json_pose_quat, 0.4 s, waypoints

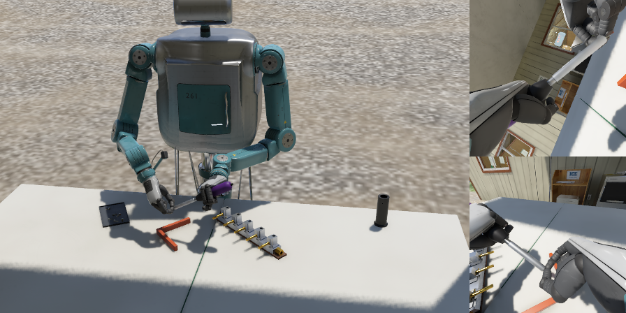R 440 -49 855, -19 61 -77, 98 5 -19, 0, tips 17 41 106, 19 54 108, 7 45 62. L 493 98 891, 72 28 -63, -69 31 -65, 0, tips 35 -64 103, 20 -37 68, 6 -37 66. Base. Camera 2022 437 1841, -89 -15 -43, -16 99 -2
{"right": {"position": [0.440, -0.049, 0.855], "rotation": [0.302, -0.669, -0.660, -0.159], "gripper": 0.000, "thumb": [0.017, 0.041, 0.106], "index": [0.019, 0.054, 0.108], "middle": [0.007, 0.045, 0.062]}, "left": {"position": [0.493, 0.098, 0.891], "rotation": [0.406, -0.573, 0.699, -0.135], "gripper": 0.000, "thumb": [0.035, -0.064, 0.103], "index": [0.020, -0.037, 0.068], "middle": [0.006, -0.037, 0.066]}, "base": [0.000, 0.000, 0.000]}

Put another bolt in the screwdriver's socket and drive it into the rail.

{"right": {"position": [0.440, -0.051, 0.854], "rotation": [0.304, -0.667, -0.661, -0.160], "thumb": [0.021, 0.055, 0.097], "index": [0.022, 0.040, 0.097], "middle": [0.007, 0.044, 0.063]}, "left": {"position": [0.492, 0.095, 0.890], "rotation": [0.408, -0.573, 0.698, -0.131], "thumb": [0.034, -0.066, 0.102], "index": [0.022, -0.045, 0.058], "middle": [0.006, -0.047, 0.057]}}
